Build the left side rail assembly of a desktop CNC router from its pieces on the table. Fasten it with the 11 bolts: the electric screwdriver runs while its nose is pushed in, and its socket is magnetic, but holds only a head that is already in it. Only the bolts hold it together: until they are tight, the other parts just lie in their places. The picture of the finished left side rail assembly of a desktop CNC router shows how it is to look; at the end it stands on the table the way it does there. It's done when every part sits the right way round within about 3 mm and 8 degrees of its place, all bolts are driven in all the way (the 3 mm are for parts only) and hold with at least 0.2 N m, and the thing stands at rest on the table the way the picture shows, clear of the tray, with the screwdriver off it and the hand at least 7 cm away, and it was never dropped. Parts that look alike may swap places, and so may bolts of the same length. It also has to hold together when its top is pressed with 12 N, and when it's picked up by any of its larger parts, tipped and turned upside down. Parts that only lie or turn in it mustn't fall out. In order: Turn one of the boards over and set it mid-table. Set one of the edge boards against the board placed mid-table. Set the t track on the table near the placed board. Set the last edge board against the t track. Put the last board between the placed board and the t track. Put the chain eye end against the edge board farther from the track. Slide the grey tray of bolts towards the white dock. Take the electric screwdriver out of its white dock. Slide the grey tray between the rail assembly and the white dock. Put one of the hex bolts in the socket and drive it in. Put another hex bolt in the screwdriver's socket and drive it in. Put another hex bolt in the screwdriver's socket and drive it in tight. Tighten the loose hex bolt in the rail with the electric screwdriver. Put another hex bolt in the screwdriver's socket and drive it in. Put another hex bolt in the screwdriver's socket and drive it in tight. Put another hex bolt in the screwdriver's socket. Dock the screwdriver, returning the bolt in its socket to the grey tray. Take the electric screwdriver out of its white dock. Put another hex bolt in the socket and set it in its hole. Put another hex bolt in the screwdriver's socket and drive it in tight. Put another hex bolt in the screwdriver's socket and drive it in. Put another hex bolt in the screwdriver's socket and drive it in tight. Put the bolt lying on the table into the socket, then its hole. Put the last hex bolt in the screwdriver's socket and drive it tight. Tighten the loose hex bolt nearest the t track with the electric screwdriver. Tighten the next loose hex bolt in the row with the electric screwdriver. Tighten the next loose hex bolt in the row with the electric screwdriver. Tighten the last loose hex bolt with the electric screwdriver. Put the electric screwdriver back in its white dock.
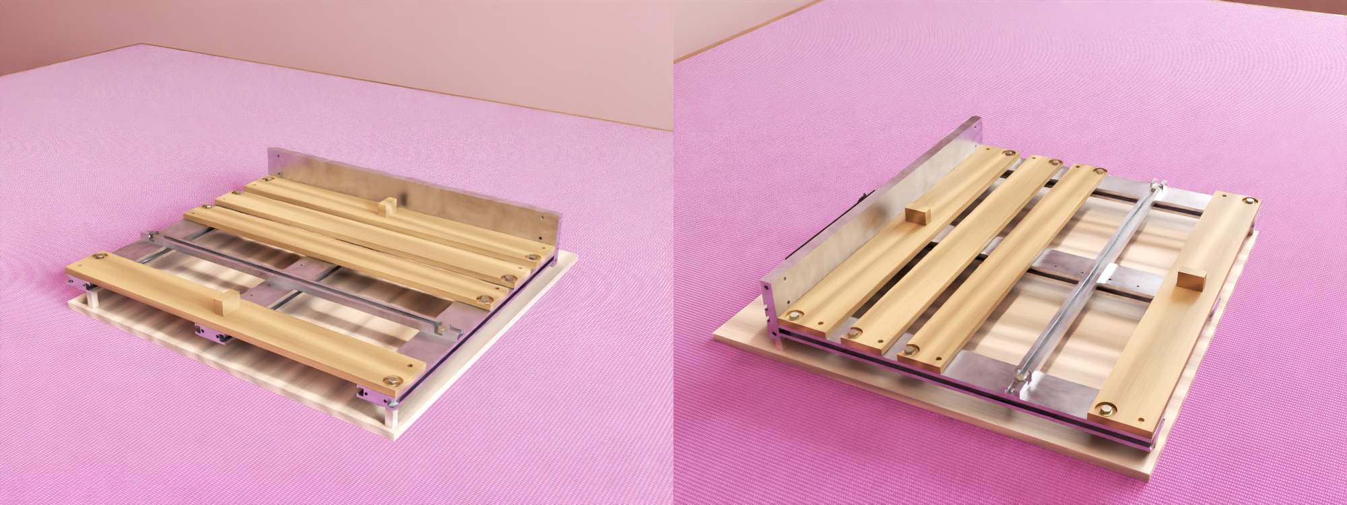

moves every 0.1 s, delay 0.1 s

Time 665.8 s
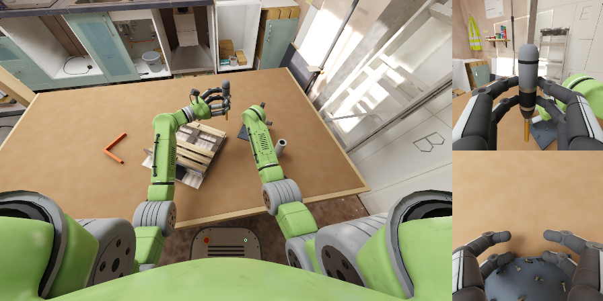C558 R542660392524579556590503457046t518469631i518531631m482531631r482469630e541618282 L497605378583499555555501417023t518520645i518480645m482481646r482520646e449619268 E500558

R492506481499500500500
R491506481499498500500
R490506481499497500500r500498501
R489506481499496500500m500503500
R489505481499495500500r500497501
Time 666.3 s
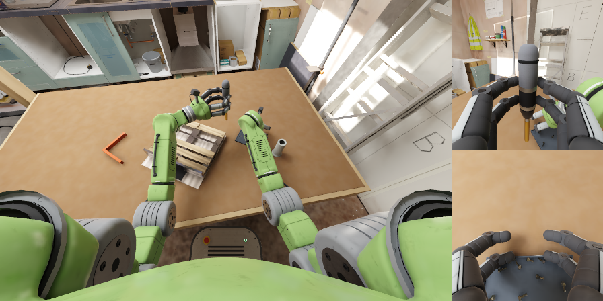C558 R538660385524579556590503457046t518469631i518531631m482533631r482471630e540620275 L497605378583499555555501417023t518520645i518480645m482481646r482520646e449619268 E500558

R489505482499495500500m500502500
R490505482499496499500m500501500r500496501
R490505481499496499500r500495501
R490505481499496500500m500499500
R491505481499495500500r500495501
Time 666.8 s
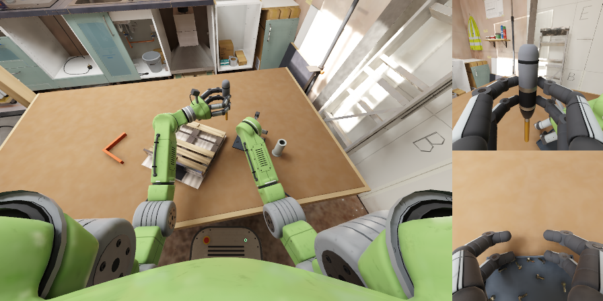C558 R533660377519579558593503464046t518469631i518531631m482534631r482471630e541622268 L497605378583499555555501417023t518520645i518480645m482481646r482520646e449619268 E500558

R491505481499495499500r500495501
R491505481499496499500r500495501
R491505481499496500500
R492505480499495500500m500500499
R492505480499495499500
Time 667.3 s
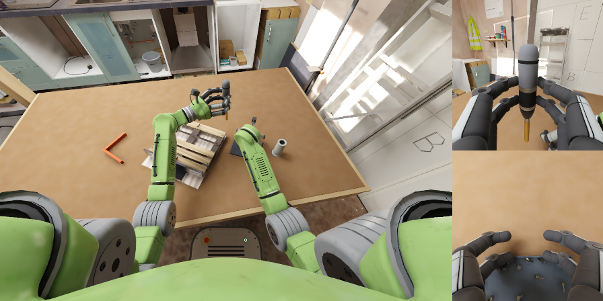C558 R529660369515579559596504471046t518469631i518531631m482532631r482469630e542623260 L497605378583499555555501417023t518520645i518480645m482481646r482520646e449619268 E500558

R492504480499496499500
R493504480499496499500r500496502
R493505481499495499500m500499500
R494505482499495499500m500500501r500497502
R495505484499496499500
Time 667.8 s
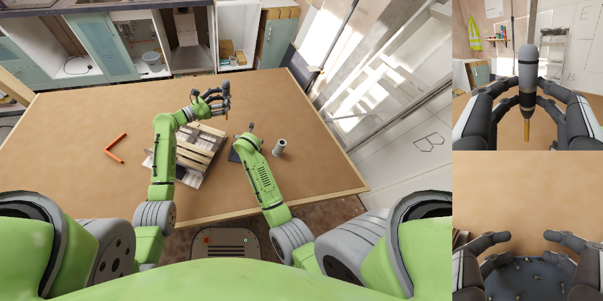C558 R525660361510579560598504479046t518469631i518531631m482531630r482468630e545624253 L497605379583499555555501417023t518520645i518480645m482481646r482520646e449619268 E500558

R496505487
R497505489499498499500m500500499r500498501
Rm500500499
hold
hold
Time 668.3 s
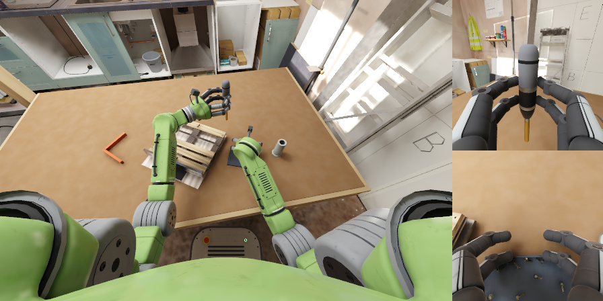C558 R523660358508579561598504482046t518469631i518531631m482531631r482468631e546624249 L497606379583499555555501417023t518520645i518480645m482481646r482520646e449619268 E500558

Rr500498501
Rr500499501
Re501483496
hold
Rm500499499
Rr500499500
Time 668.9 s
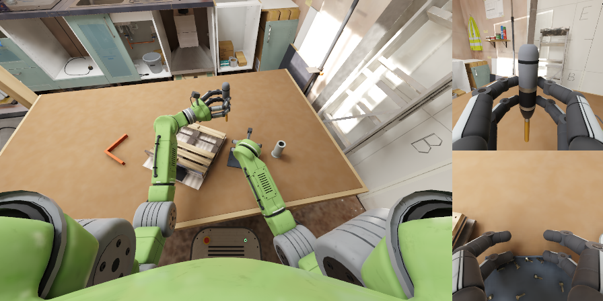C558 R523663358508579561598504482046t518469631i518531631m482532631r482468631e546622248 L497608379583499555555501417023t518520645i518480645m482481646r482520646e449619268 E500558

hold
hold
hold
Rr500500501
Rr500500501
Rr500501500
hold
Rm500498499
hold
hold
hold
hold
hold
hold
Rm500497499
hold
hold
hold
Rr500502500
hold
Rr500502500
Rr500502499
hold
hold
Rm500497499
hold
hold
Rr500503500
hold
hold
Rr500503499
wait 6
Rm500496499r500504499
hold
hold
hold
hold
hold
